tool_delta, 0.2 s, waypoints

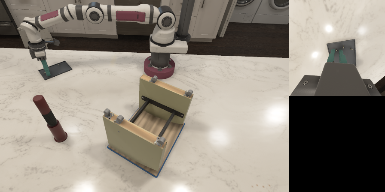R -481 590 722, -4 100 -3, -43 0 90, 14. Camera 610, 3 72 69, 100 -4 0

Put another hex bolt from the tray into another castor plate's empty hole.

R500500501
